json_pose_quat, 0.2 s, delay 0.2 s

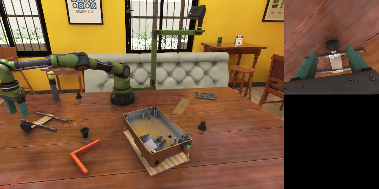R 312 -492 119, 0 0 -100, -47 -88 0, 70. Camera 1075 -5 535, -90 12 -42, 13 99 1
{"arm": {"position": [0.312, -0.492, 0.119], "rotation": [0.002, -0.970, 0.242, 0.001], "gripper": 0.070}}

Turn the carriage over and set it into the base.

{"arm": {"position": [0.310, -0.491, 0.112], "rotation": [0.002, -0.971, 0.240, 0.000]}}
